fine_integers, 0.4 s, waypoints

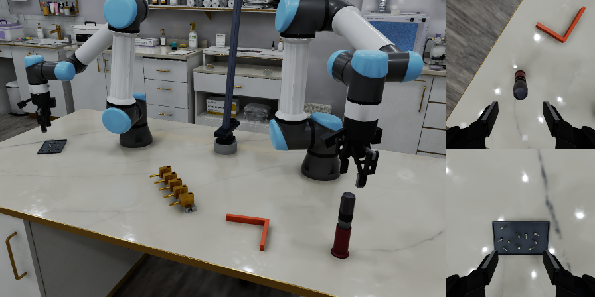R 263 -736 105, 0 0 -100, -85 -52 0, 71. L 542 539 244, -1 -1 -100, -80 -60 1, 70. Camera 1453 545 674, -86 -33 -39, -36 93 1
26294,-73599,10493,-27387,15363,-2,7070,54245,53942,24396,27984,-14096,-33,7006

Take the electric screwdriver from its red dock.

26301,-73622,10498,-27392,15365,2,7071,54254,54035,22622,28057,-14101,-72,7007
